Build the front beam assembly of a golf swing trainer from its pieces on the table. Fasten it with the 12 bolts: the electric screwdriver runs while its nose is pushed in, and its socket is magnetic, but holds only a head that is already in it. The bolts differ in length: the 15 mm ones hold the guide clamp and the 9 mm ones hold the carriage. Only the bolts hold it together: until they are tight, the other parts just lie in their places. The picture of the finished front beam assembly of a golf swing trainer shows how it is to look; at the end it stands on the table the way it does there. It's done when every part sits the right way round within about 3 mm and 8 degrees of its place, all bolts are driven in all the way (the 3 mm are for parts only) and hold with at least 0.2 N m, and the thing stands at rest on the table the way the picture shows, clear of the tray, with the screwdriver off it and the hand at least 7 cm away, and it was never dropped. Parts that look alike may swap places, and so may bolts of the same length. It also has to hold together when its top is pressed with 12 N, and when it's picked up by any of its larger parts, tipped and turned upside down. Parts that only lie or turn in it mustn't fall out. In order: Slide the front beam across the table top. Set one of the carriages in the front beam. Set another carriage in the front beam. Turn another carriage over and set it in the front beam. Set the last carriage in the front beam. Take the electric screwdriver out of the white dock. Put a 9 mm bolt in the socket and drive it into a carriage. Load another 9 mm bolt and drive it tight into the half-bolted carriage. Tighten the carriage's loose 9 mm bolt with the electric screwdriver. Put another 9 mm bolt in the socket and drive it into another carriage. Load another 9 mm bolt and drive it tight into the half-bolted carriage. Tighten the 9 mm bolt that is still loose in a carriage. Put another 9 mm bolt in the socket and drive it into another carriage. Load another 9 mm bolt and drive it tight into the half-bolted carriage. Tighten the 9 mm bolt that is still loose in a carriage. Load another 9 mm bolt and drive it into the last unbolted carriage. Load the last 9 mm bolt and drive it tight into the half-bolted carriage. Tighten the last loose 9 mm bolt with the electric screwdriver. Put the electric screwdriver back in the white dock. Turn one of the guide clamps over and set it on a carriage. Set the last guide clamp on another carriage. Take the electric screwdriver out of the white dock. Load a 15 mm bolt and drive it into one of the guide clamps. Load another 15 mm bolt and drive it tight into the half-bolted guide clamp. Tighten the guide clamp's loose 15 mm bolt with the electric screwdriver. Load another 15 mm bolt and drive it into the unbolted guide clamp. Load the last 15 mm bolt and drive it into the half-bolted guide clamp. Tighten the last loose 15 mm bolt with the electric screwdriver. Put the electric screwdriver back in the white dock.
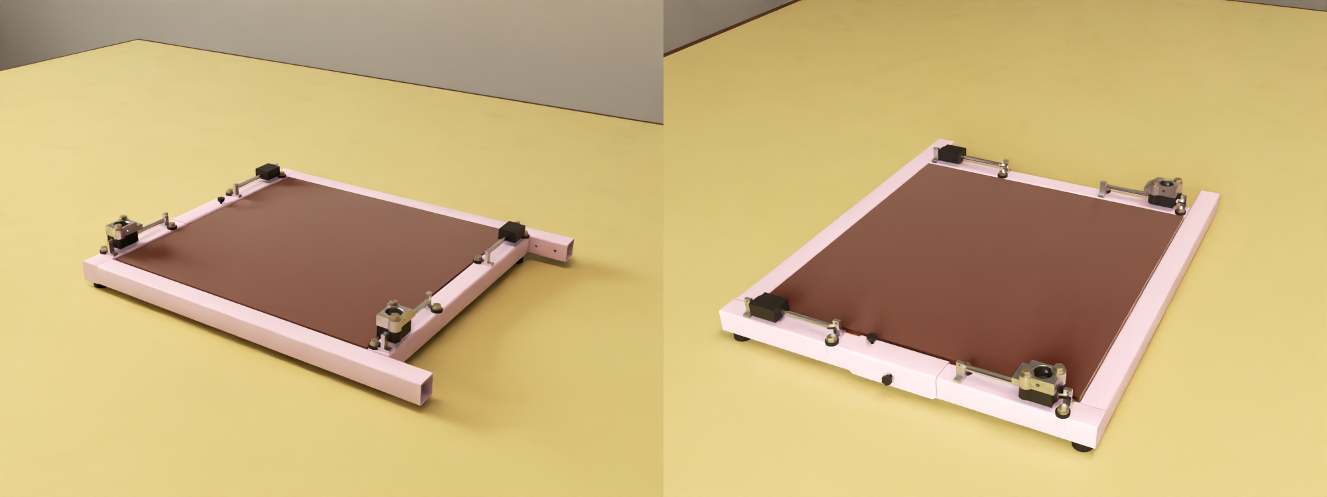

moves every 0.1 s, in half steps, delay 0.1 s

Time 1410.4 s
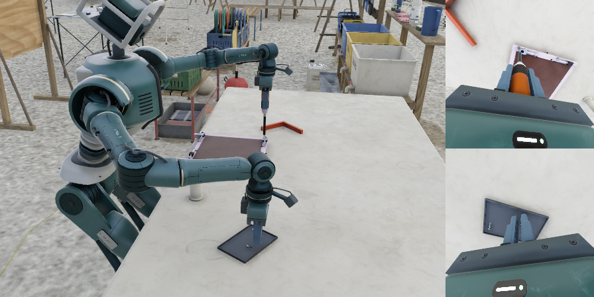C523 R525674500501600500482500402008e452616486 L542640673500600501485501401030e487603720

L504502500
hold
L502500501
hold
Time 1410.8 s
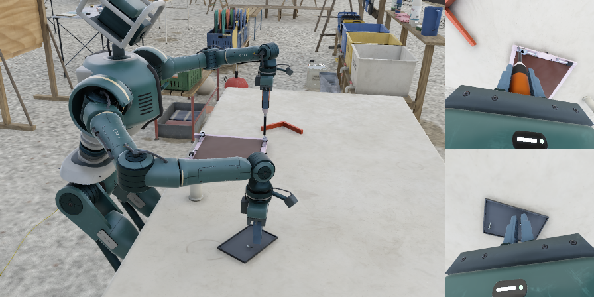C523 R525674500501600500482500402008e452616486 L543640673499600501485501401030e487603719

L499500502
hold
L502502501
L504502500
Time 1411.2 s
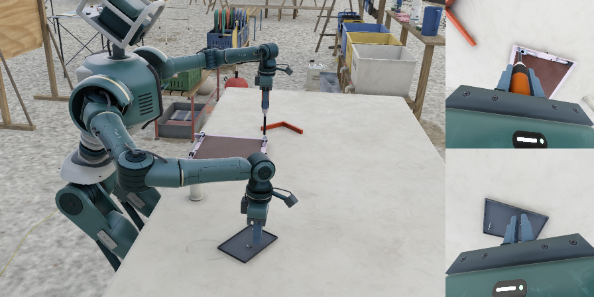C523 R525674500501600500482500402008e452616486 L543640674499600500485500401030e487603720

hold
hold
hold
hold
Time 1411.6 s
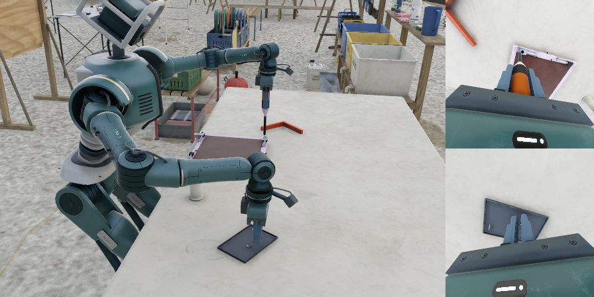C523 R525674500501600500482500402008e452616486 L543640674499600500485500401030e487603719

Le505544491
hold
L500510500
L498514499
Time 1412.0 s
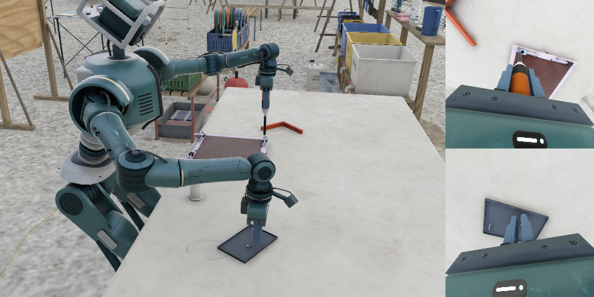C523 R525674500501600500482500402008e452616486 L543640673499600500485500401030e488608718

L500512500
hold
L502510501
hold
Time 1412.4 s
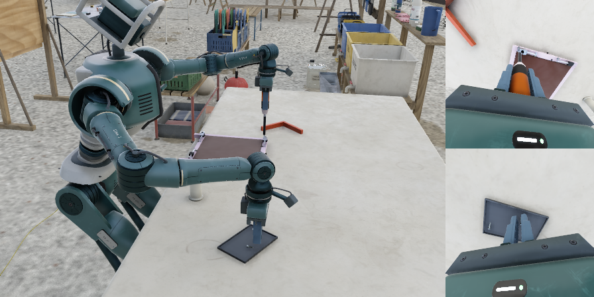C523 R525674500501600500482500402008e452616486 L542641673499600501485500401030e487608718

L503512499
hold
hold
L502512501
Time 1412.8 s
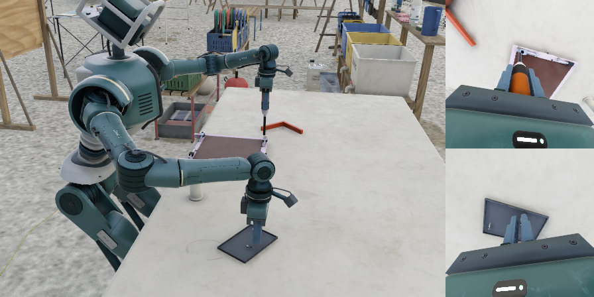C523 R525674500501600500482500402008e452616486 L542641673499600501485501401030e488609718

hold
hold
hold
L503512499
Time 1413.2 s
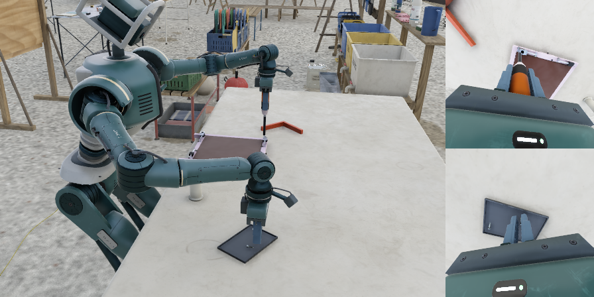C523 R525674500501600500482500402008e452616486 L542641673499600501485500401030e487609718

hold
hold
L502512501
hold
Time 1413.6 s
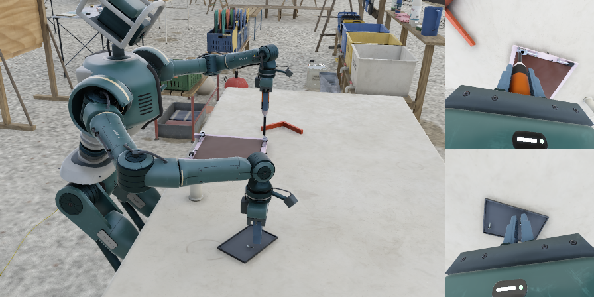C523 R525674500501600500482500402008e452616486 L542641673499600501485501401030e487609718

L502514501
hold
hold
L503512499
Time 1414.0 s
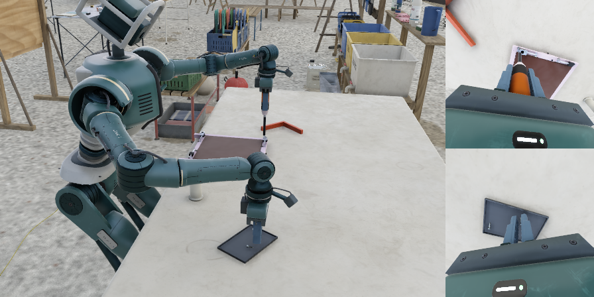C523 R525674500501600500482500402008e452616486 L542641673499600501485500401030e487609718

hold
hold
L502512501
hold
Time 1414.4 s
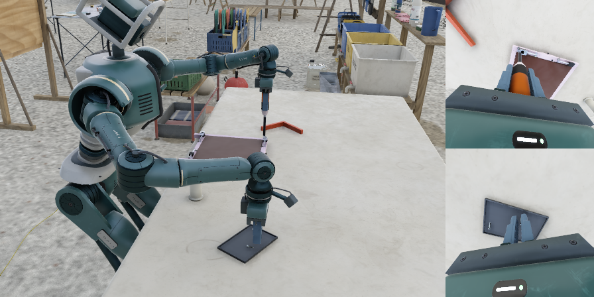C523 R525674500501600500482500402008e452616486 L542642673499600501485501401030e487609718

L502514501
hold
hold
hold
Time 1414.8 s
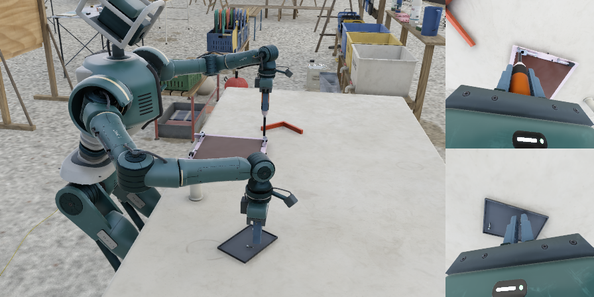C523 R525674500501600500482500402008e452616486 L542642673499600501485500401030e487609718

hold
hold
hold
hold
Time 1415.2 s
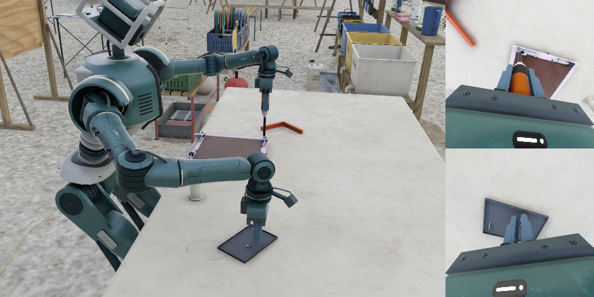C523 R525674500501600500482500402008e452616486 L542642673499600501485500401030e487609718

L502514501
hold
hold
hold
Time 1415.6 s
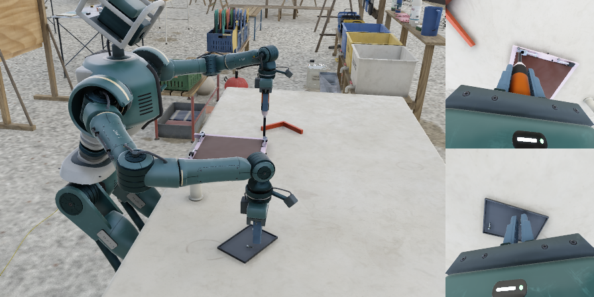C523 R525674500501600500482500402008e452616486 L542642673499600500485500401030e487609719

hold
hold
hold
hold
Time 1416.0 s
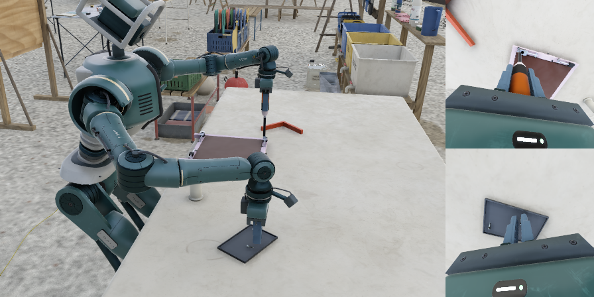C523 R525674500501600500482500402008e452616486 L542642673499600500486500401030e487609718

L503514499
hold
hold
L502514501
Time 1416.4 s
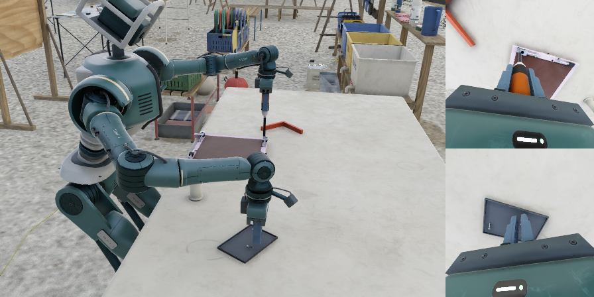C523 R525674500501600500482500402008e452616486 L542642673499600501485501401030e487609718

Le498530495
hold
hold
hold
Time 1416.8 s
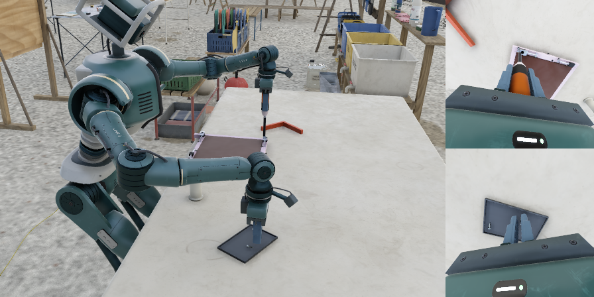C523 R525674500501600500482500402008e452615486 L542642673499600501485500401030e488612717

L503512499
L503508499500498500500e496492507
L502502501499496497500
L500492500499494497500e495484509
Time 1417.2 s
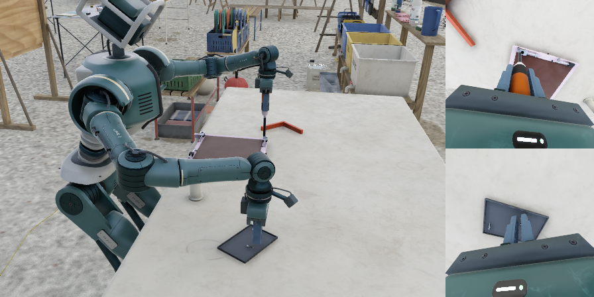C523 R525675500501600500482500402008e452616486 L542642673499600500487500401030e488611718

L500482500e499474506
Re502498501 L503474499500496500500
L504466497498498499500
L504478493
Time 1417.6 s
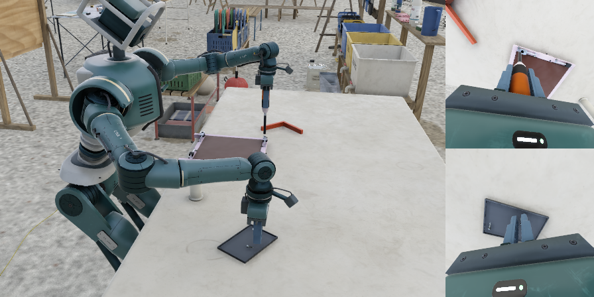C523 R525674500501600500482500402008e452615486 L543637673500600500489500401030e488605718

L505496487500504500500e506488494
L508504481500506500500
L508508481501506498500e509490491
L505510487500504500500
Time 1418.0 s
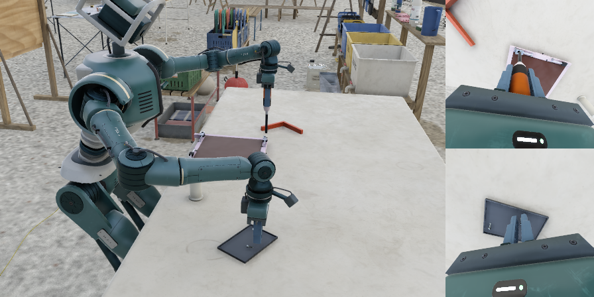C523 R525675500501600500482500402008e452615486 L544638670500600500486500401030e489604717

L503504495500502500500e501490498
Re502496501
Le498492504
L500502500
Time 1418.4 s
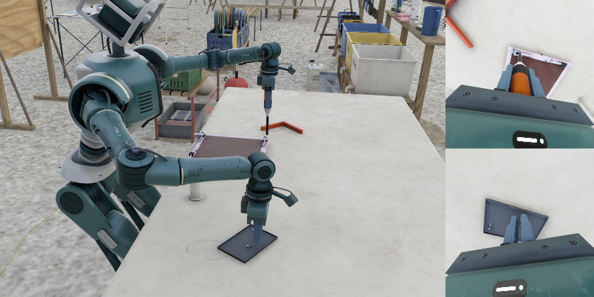C523 R525675500501600500482500402008e452616486 L544639669500600500485500401030e490603716

hold
hold
hold
hold
hold
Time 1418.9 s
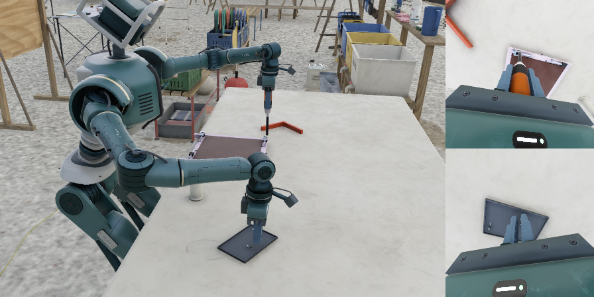C523 R525674500501600500482500402008e452616486 L545638669500600500485500401030e490602717

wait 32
L498500499
L498504499
L497508501
hold
L500502500
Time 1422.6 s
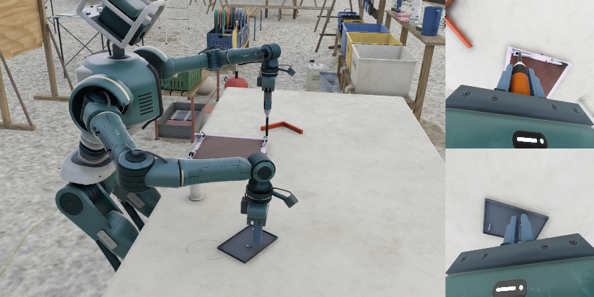C523 R525674500501600500482500402008e452616486 L544640669500600500485500401030e489603717

L500502500
hold
L500500500
hold
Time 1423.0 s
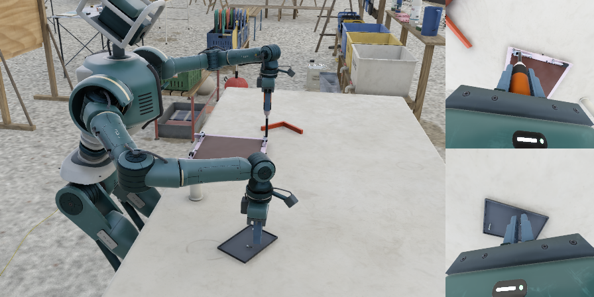C523 R525674500501600500482500402008e452616486 L544640669500600500485500401030e489603717

L502500501
hold
L499502502
L498502499
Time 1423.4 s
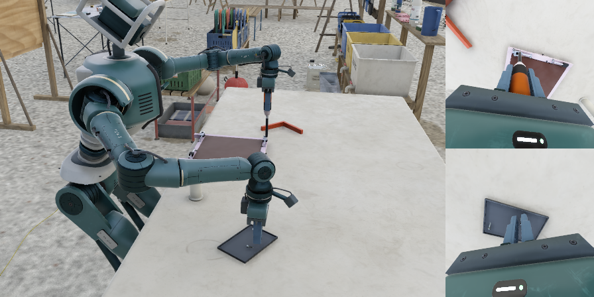C523 R525674500501600500482500402008e452616486 L544640669500600500485500401030e489603717

hold
L499502497
hold
L501500498
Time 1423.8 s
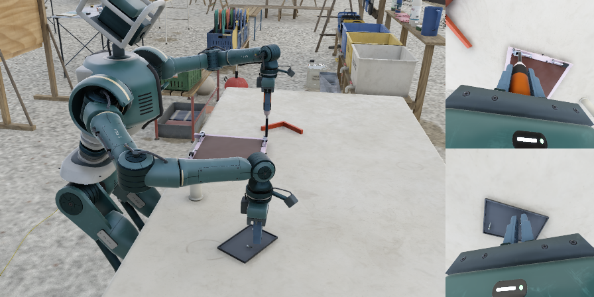C523 R525674500501600500482500402008e452616486 L544640669500600501485501401030e489603717

hold
L502502501
L500500500
hold
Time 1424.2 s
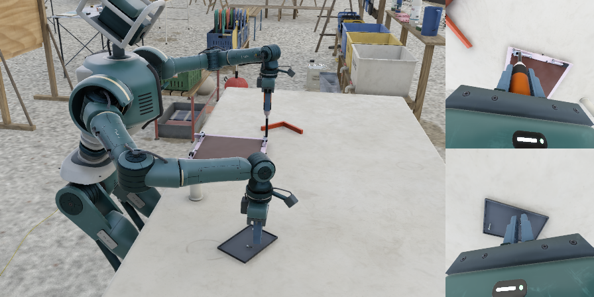C523 R525674500501600500482500402008e452616486 L544640669500600501485501401030e489603717

L500500500
hold
hold
hold
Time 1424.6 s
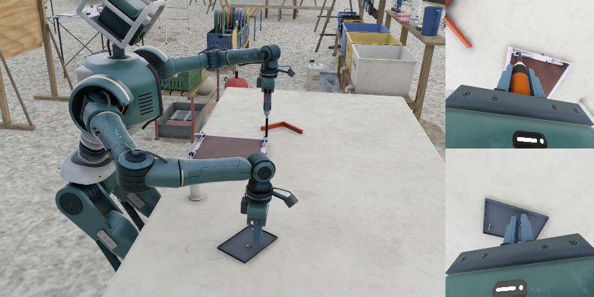C523 R525674500501600500482500402008e452616486 L544640669500600501485501401030e489603717

Le504530493
hold
hold
L500506500
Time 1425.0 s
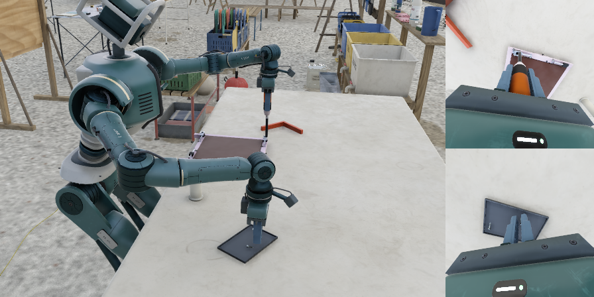C523 R525674500501600500482500402008e452616486 L544640669500600500485500401030e490607716

L503512499
L503514499
hold
L501510498
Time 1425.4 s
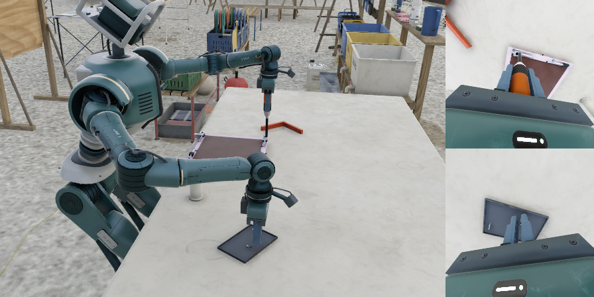C523 R525674500501600500482500402008e452616486 L544641669500600501485500401030e490607716

L500512500
hold
hold
L503512499
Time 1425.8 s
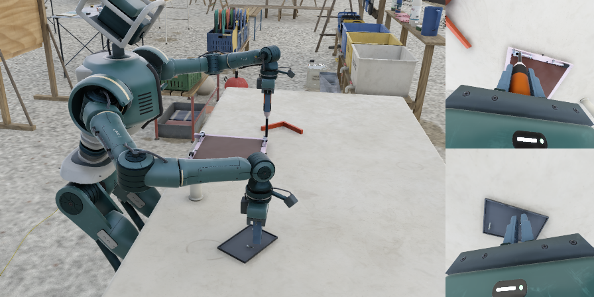C523 R525674500501600500482500402008e452616486 L544641669500600500485500401030e490607716

hold
hold
L500512500
hold
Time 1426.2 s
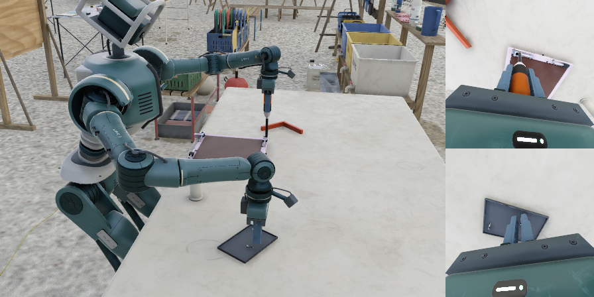C523 R525674500501600500482500402008e452616486 L544642669500600501485501401030e490607716

hold
L503514499
hold
hold
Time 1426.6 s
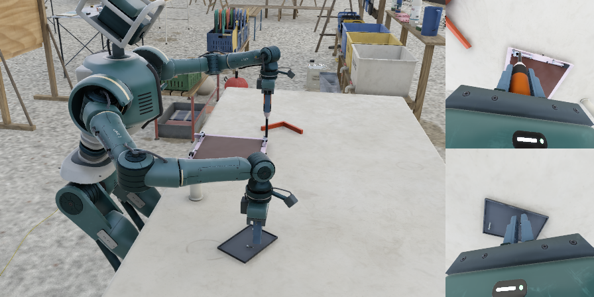C523 R525674500501600500482500402008e452616486 L544642669500600501485501401030e490607716

hold
hold
hold
hold
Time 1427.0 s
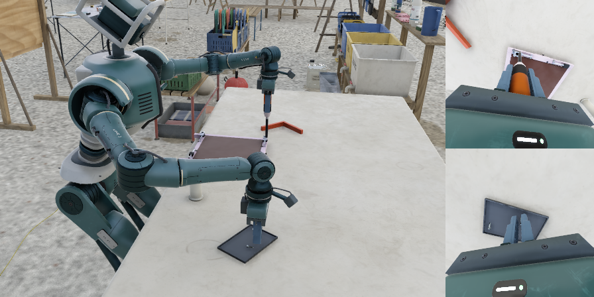C523 R525674500501600500482500402008e452616486 L544642669500600501485501401030e490607716

hold
hold
L500514500
hold
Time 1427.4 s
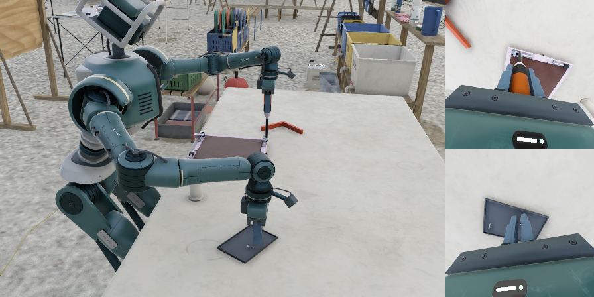C523 R525674500501600500482500402008e452616486 L544642669500600501485501401030e490607716

hold
hold
hold
hold
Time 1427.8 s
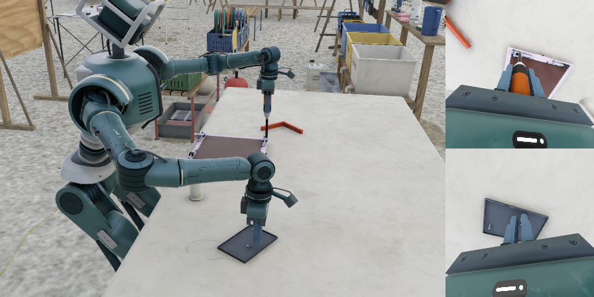C523 R525674500501600500482500402008e452616486 L544642669500600501485501401030e490607716

hold
hold
hold
Le501526494
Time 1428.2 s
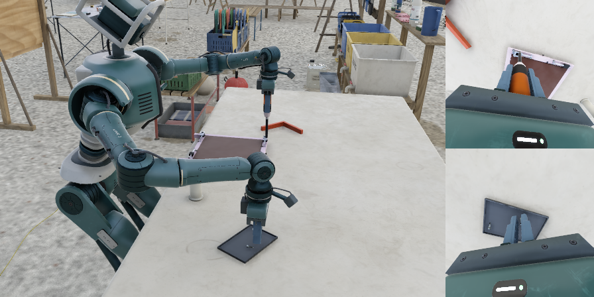C523 R525674500501600500482500402008e452616486 L544642669500600501485501401030e490607716

hold
hold
hold
hold
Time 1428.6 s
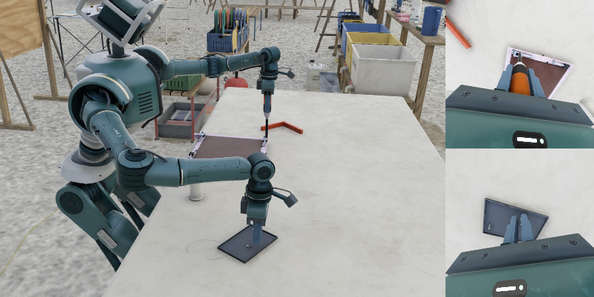C523 R525674500501600500482500402008e452615486 L544642669500600501485501401030e490610715

hold
hold
hold
hold
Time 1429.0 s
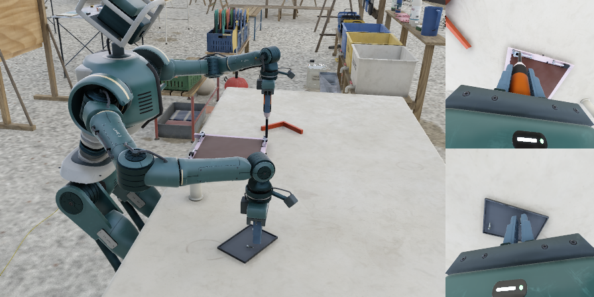C523 R525674500501600500482500402008e452615486 L544642669500600501485501401030e490610715

hold
hold
hold
hold
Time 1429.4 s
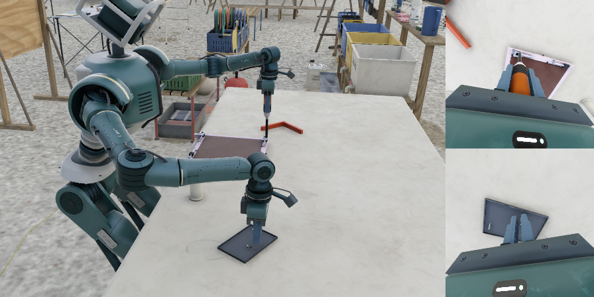C523 R525674500501600500482500402008e452615486 L544642669500600501485501401030e490610715

hold
hold
hold
hold
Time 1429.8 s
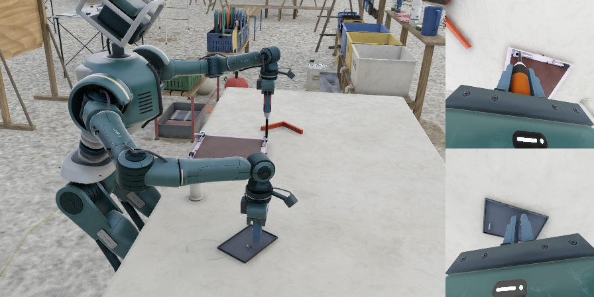C523 R525674500501600500482500402008e452615486 L544642669500600501485501401030e490610715

hold
hold
hold
hold
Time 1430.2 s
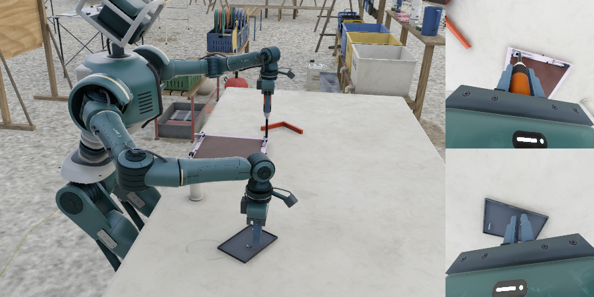C523 R525674500501600500482500402008e452615486 L544642669500600501485501401030e490610715

hold
hold
hold
hold
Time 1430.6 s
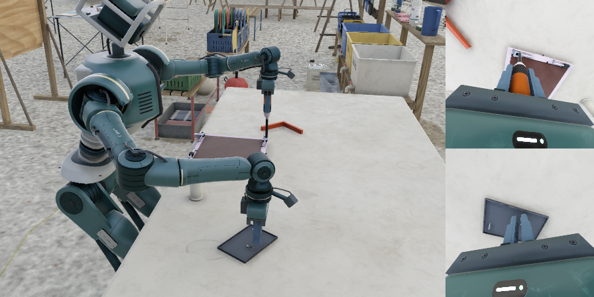C523 R525674500501600500482500402008e452615486 L544642669500600501485501401030e490610715

hold
hold
hold
hold
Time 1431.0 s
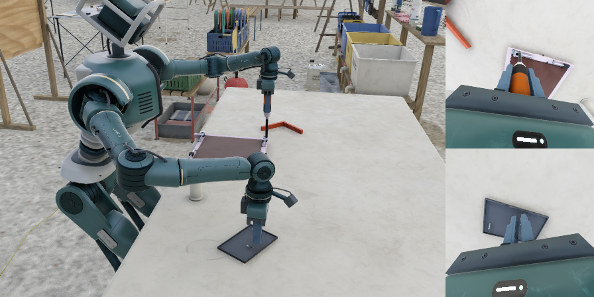C523 R525674500501600500482500402008e452615486 L544642669500600501485501401030e490610715

hold
hold
hold
hold
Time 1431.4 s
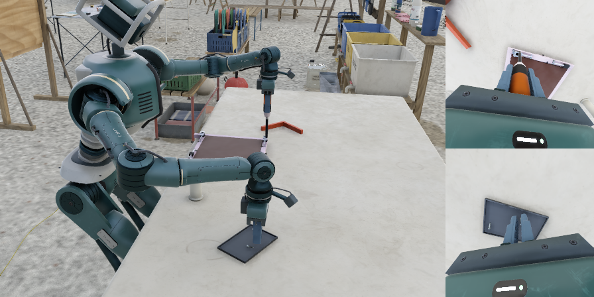C523 R525674500501600500482500402008e452615486 L544642669500600501485501401030e490610715

hold
hold
hold
hold
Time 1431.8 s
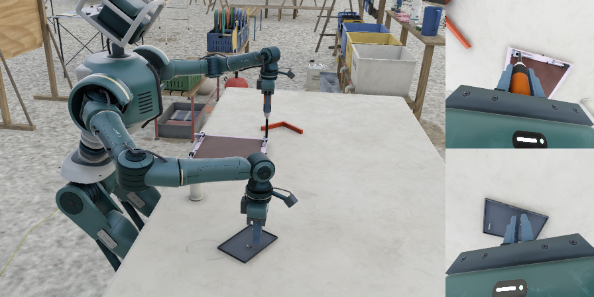C523 R525674500501600500482500402008e452615486 L544642669500600501485501401030e490610715

hold
hold
hold
hold
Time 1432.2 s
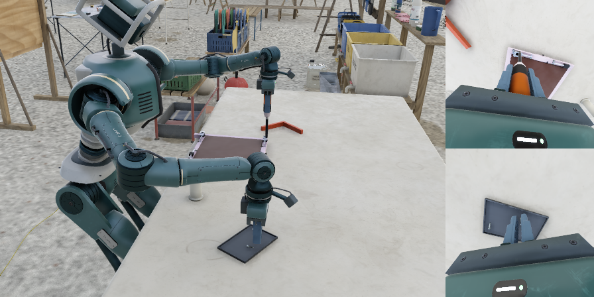C523 R525674500501600500482500402008e452615486 L544642669500600501485501401030e490610715

hold
hold
hold
hold
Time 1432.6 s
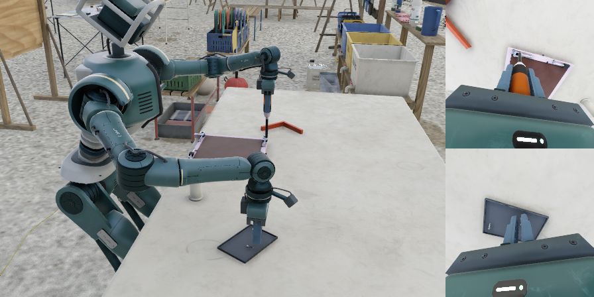C523 R525674500501600500482500402008e452615486 L544642669500600501485501401030e490610715

hold
hold
hold
hold
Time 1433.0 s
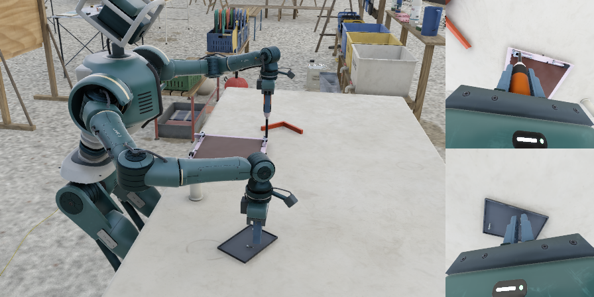C523 R525674500501600500482500402008e452615486 L544642669500600501485501401030e490610715

hold
hold
hold
hold
